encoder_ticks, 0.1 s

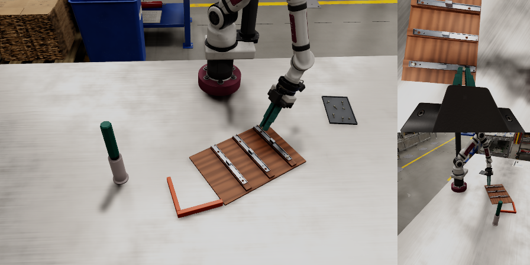R joints -42 36 123 -56 41 133, 294 129 802, 20 -37 -91, -87 -49 1, 6. Camera 1082 -115 1591, -70 2 -72, 3 100 0
1572,2461,3449,1413,2513,3560,6

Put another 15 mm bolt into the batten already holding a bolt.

1575,2471,3449,1404,2504,3575,0
